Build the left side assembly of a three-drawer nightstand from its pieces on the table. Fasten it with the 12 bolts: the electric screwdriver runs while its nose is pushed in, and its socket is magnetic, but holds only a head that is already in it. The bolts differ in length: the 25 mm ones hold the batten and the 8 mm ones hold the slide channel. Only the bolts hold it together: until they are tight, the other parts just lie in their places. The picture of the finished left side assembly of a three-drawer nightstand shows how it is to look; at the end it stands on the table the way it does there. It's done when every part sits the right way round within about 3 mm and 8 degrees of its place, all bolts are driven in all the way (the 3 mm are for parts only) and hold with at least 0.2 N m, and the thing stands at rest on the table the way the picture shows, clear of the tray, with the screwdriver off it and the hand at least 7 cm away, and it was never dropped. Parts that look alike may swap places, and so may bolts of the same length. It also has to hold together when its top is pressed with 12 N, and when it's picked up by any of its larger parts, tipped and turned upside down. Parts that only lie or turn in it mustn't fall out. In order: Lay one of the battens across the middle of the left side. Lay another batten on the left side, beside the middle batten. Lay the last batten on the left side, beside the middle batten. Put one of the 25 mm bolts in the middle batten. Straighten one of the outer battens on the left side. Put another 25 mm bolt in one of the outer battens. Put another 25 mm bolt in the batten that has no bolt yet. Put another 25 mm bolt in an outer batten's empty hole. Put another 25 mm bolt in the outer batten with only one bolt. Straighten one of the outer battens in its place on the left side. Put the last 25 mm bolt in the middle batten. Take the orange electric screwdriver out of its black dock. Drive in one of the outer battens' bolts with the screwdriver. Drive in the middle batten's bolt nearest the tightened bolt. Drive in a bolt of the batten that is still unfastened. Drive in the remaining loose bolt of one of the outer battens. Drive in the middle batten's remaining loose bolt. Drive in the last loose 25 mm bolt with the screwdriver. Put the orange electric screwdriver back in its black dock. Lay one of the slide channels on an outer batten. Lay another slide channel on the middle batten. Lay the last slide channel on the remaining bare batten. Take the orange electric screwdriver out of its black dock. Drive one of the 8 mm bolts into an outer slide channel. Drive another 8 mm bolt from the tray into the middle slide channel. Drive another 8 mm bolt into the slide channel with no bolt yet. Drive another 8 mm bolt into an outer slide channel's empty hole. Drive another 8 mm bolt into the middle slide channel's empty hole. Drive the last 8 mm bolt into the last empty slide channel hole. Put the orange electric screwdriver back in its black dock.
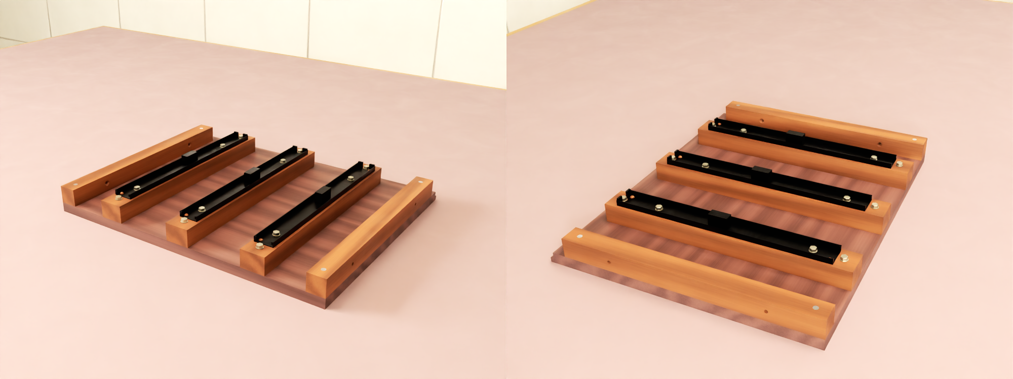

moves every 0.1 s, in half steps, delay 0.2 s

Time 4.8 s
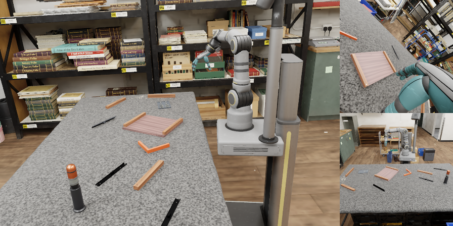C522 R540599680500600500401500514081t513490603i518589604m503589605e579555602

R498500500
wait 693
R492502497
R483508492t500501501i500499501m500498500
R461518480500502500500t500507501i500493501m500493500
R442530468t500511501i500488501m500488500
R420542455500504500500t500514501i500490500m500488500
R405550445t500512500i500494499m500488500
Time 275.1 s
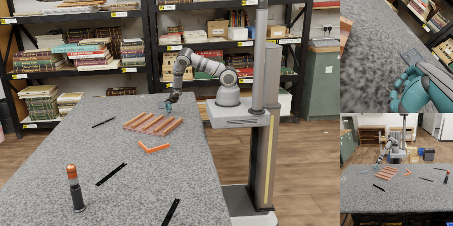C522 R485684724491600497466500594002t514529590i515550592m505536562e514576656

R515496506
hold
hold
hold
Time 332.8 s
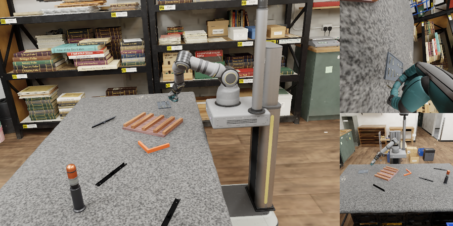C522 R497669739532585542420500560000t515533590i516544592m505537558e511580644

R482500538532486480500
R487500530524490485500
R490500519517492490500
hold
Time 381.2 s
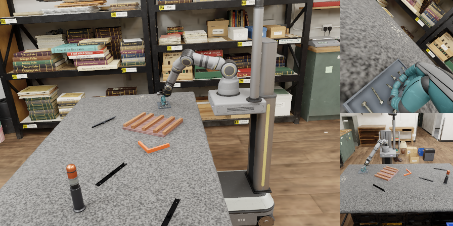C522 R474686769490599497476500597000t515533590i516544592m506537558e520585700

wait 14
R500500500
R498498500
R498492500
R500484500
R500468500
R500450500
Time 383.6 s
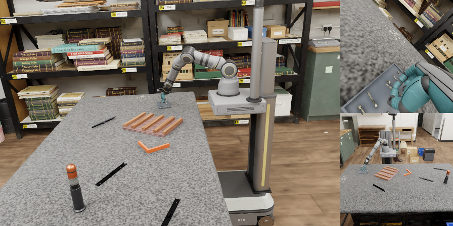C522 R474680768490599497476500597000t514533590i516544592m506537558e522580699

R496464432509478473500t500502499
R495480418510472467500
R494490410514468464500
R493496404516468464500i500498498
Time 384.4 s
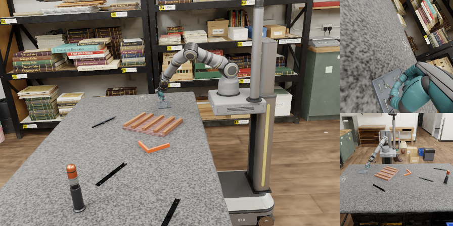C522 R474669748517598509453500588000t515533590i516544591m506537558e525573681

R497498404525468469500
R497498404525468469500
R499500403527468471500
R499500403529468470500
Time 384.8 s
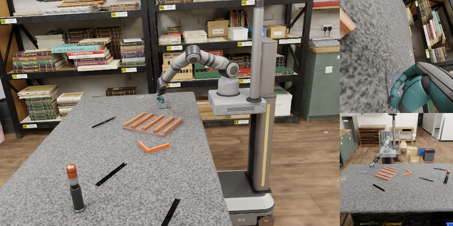C522 R474669733531592525438500578000t515533590i516544591m506537558e526575667

R501500403529468472500
R499498403529468474500
R502498409529470476500
R502498417528472481500
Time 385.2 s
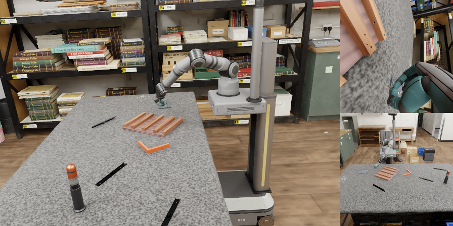C522 R474668718539581544425500566000t515533590i516544591m506537558e530579655

R503500435522478485500
R501500454517484490500i500498499
R501500472509490493500
hold
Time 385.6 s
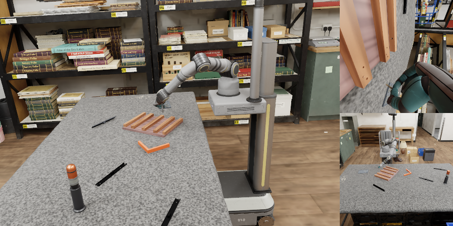C522 R474668705539568562416500554000t515533590i516544591m506537558e536583646

R500500496502498498500
hold
hold
hold
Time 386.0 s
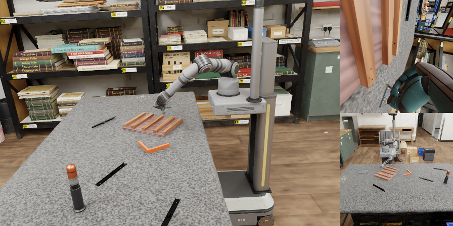C522 R474668702538564567413500550000t515533590i516543591m506537558e537585644

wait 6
Rt500502499
hold
hold
hold
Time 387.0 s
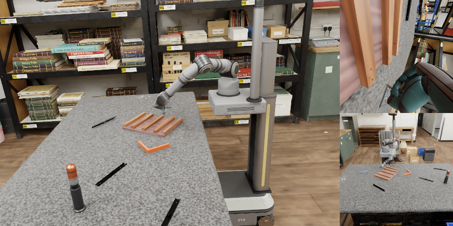C522 R474668702538564567413500550000t515533590i516544591m506537558e537585644

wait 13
R500500502
R502504502
R502510502
R502518504
R500524504
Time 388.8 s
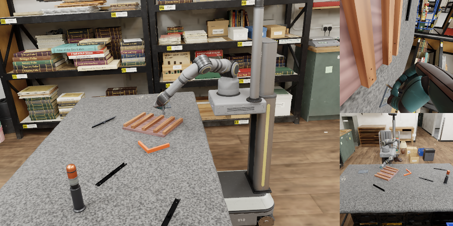C522 R474668702538564567413500550000t515533590i516544591m506537558e537585644

R501528506
R501526506
R500520504
R500514504
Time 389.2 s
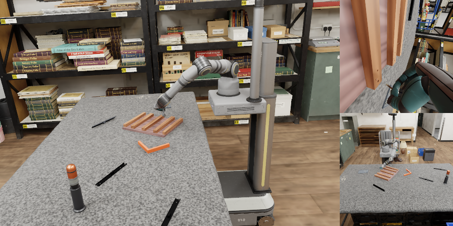C522 R474672702539564567413500550000t515533590i516544591m506537558e536587643

R500508502
hold
hold
hold
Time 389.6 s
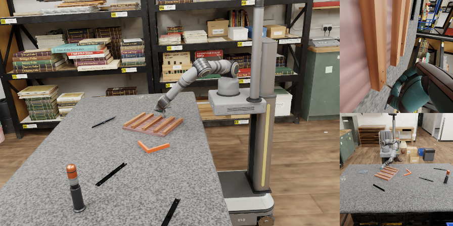C522 R474674702539564567413500550000t515533590i516544591m506537558e536589643

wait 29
R498502502
R498502504
R498504504
R498504504
R500504502
R500504502
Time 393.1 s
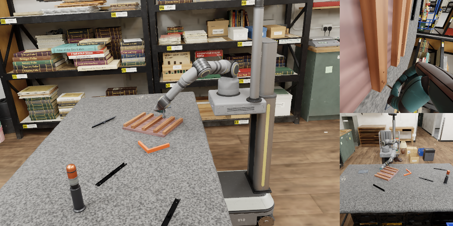C522 R474674703538564567413500550000t515533590i516544591m506537558e535590644

R500504502
hold
hold
hold
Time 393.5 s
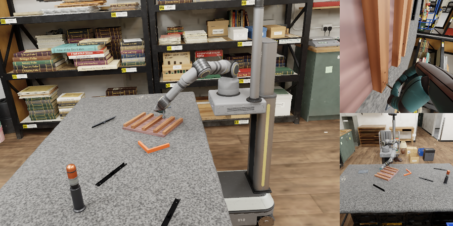C522 R474675703538564567413500550000t515533590i516544591m506537558e535590644

hold
hold
hold
hold
hold
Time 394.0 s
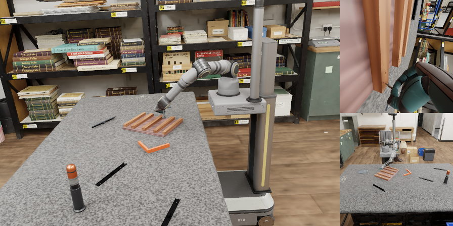C522 R474675703538564567413500550000t515533590i516544592m506537558e535591644

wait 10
R500502502
hold
R498504500
hold
R498504498
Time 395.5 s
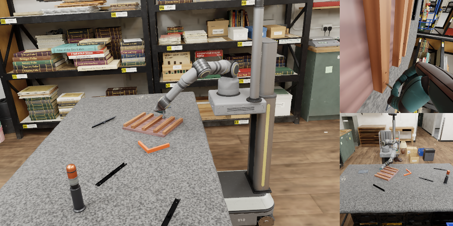C522 R474675703538564567413500550000t515533590i516544592m506537558e535591644

hold
R500502496
hold
hold
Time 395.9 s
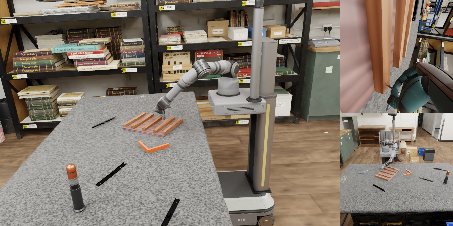C522 R474676703539564567413500550000t515533590i516544592m506537558e535591644

R498500498
hold
hold
hold
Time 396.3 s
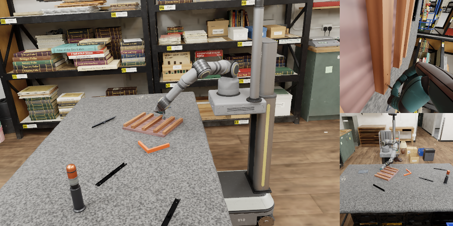C522 R474676702538564567413500550000t515533590i516544592m506537558e535591644

hold
hold
hold
hold
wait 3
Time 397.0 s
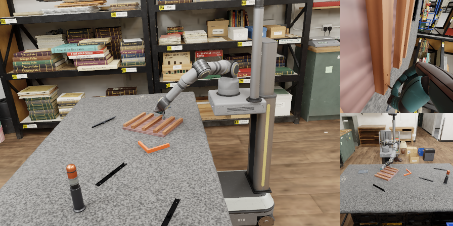C522 R473676702538564567413500550000t515533590i516544592m506537558e535591644

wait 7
R500500502
R500498504
R500496504
R501492506
R503490506
R503488506
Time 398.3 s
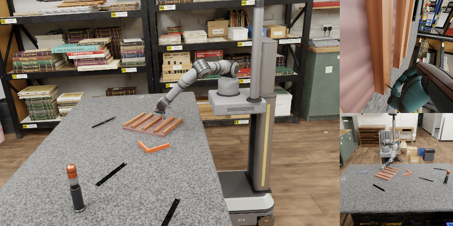C522 R474676702538564567413500550000t515533590i516544592m506537558e535591644

R503490506
R500490504
R500494504
hold
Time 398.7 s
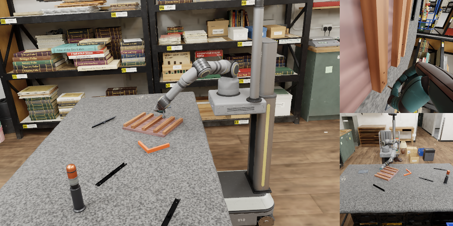C522 R474674703538564567413500550000t515533590i516544592m506537558e535590644

hold
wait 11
Rt500501500
hold
hold
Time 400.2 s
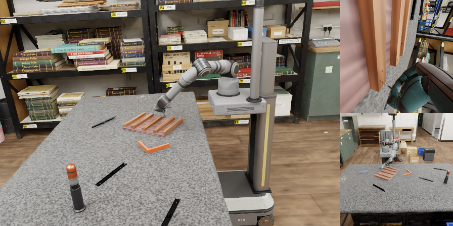C522 R474674703538564567413500550000t515533590i516544592m506537558e535589644

Rt500502499
hold
hold
hold
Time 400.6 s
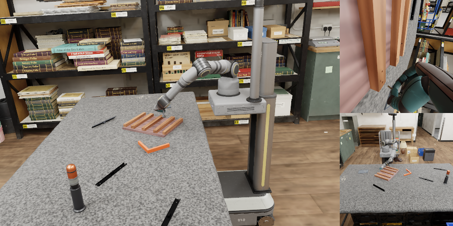C522 R474674703538564567413500550000t515533591i516544592m506537558e535589644

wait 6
R500500500
R498502496
R497504492
R497504490
hold
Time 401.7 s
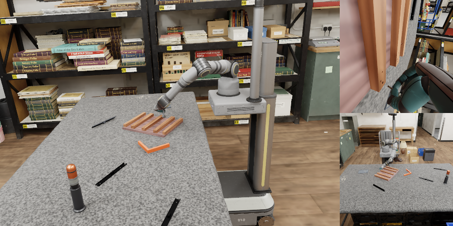C522 R474674703538564567413500550000t515533590i516544592m506537558e535589644

hold
hold
hold
hold
hold
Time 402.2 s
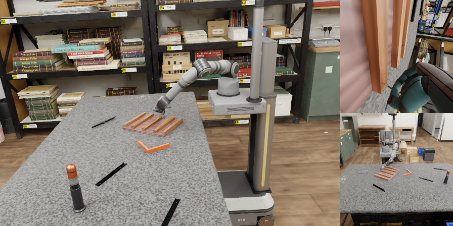C522 R473674701538564567413500550000t515533590i516544592m506537558e535590643

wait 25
Rt501502499
R500502500
R498502502
R498506502
R500506502
R500508502
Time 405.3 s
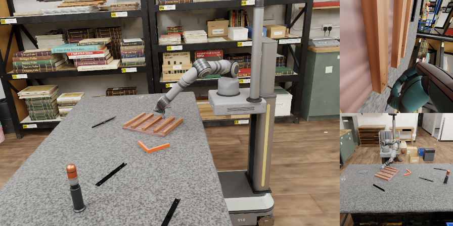C522 R473675701538564567413500550000t515533590i516544592m506537558e535590643

R500508500
hold
R500506500
hold
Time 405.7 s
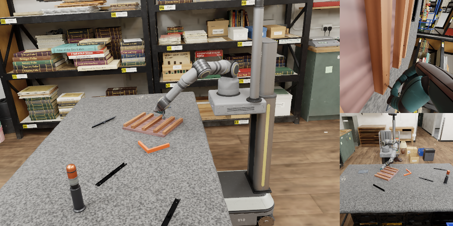C522 R473676701539564567413500550000t515533590i516544592m506537558e535591643

hold
R500502502t500502499
hold
hold
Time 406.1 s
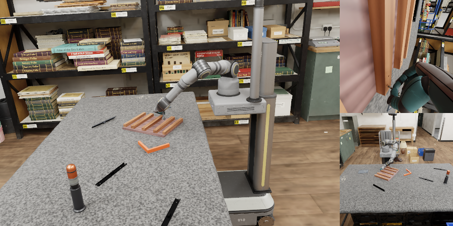C522 R473676701538564567413500550000t515533590i516544592m506537558e535592643

hold
hold
hold
hold
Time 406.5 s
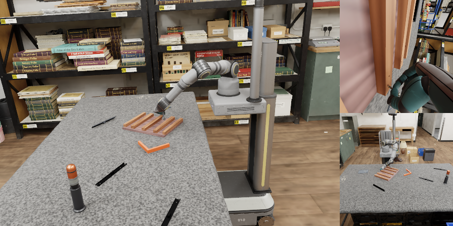C522 R473677701538564567413500550000t515533590i516544592m506537558e535592643

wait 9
R500498502
hold
R500494502
R500492502
R498488502
R498488502
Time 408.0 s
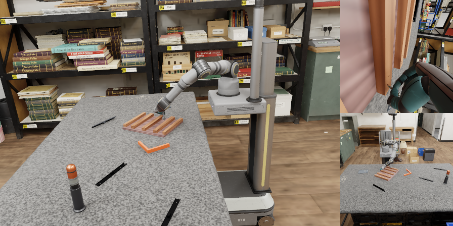C522 R474676701538564567413500550000t515533590i516544592m506537558e535592643

R498490502
hold
hold
hold
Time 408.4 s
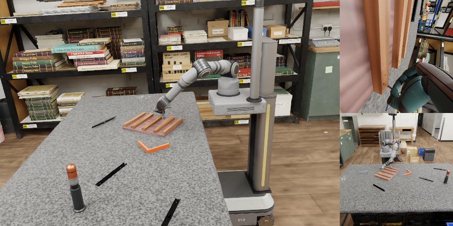C522 R473675701538564567413500550000t515533590i516544592m506537558e535590643

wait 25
Rt499502499
hold
hold
hold
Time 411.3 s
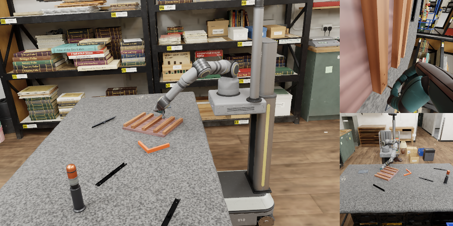C522 R473675701538564567413500550000t515533590i516544592m506537558e535590643

hold
R500502502
R502504502
R502506502
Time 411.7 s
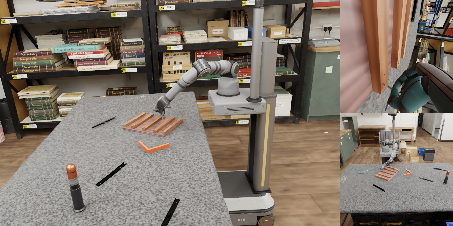C522 R473675701538564567413500550000t514533590i516544592m506537558e535590643

R502506500
R500506500
hold
R500504502
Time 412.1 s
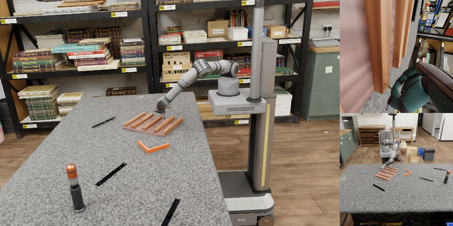C522 R474675701538564567413500550000t514533590i516544592m506537558e535591643

Rt501501499
R500502502
hold
Rt500502499
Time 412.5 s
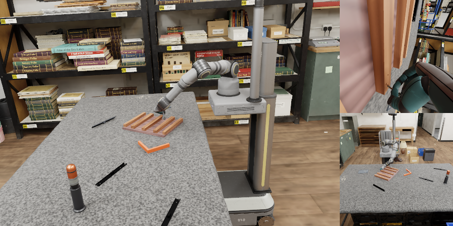C522 R474676701538564567413500550000t514533590i516544592m506537558e535591643

hold
hold
hold
hold
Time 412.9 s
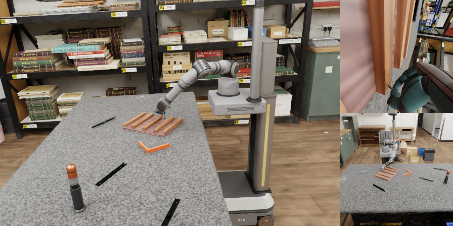C522 R474676701538564567413500550000t515533590i516544592m506537558e535591643

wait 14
R500498502
R500494502
R498490502
R498488502
hold
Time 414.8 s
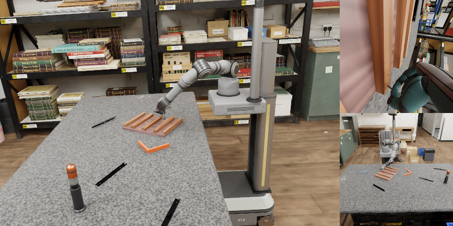C522 R474676701538564567413500550000t515533590i516544592m506537558e535591643

hold
R500498500
hold
hold
hold
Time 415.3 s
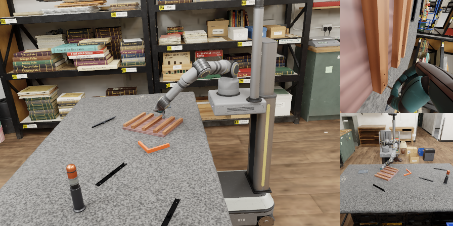C522 R473675701538564567413500550000t515533590i516544592m506537558e535590643

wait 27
R500498502
R500494502
R500488502
R500482502
R500478504498500502500
R503474510493500505500
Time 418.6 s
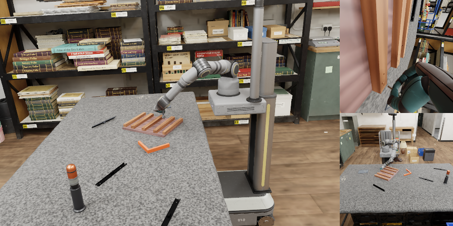C522 R473674701538564567413500550000t515533590i516544592m506537558e536590643

R504476520485500508500
R508480531477500513500
R511486543468500518500
R512490551462500523500
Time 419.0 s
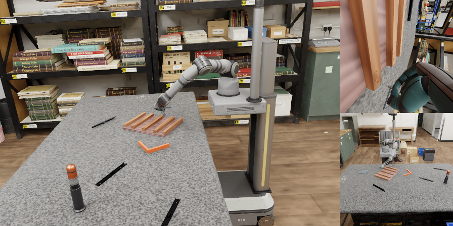C522 R474671702537567565413500550000t515533590i516544592m506537558e537586644

R515492557457500525500
R515494559457502525500
R517496558455502525500
R517498558455500525500
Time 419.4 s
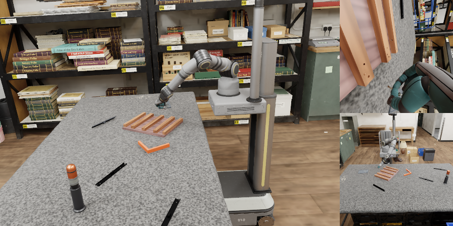C522 R475669709529581551413500550000t515533590i516544592m506537558e537577648

R517498560455500525500
R517500560455500525500
R517500560455500525500
R517502560455500527500
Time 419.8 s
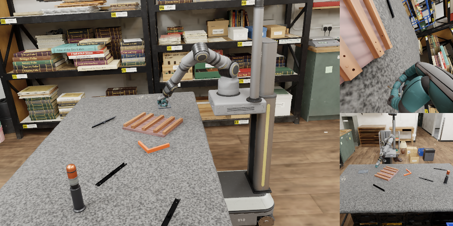C522 R478669718517594529413500550000t514533590i516544592m506537558e535569658

R515508557457500527500t501502500
R512520549462500523500
R510538537470500518500
R507558525479500512500
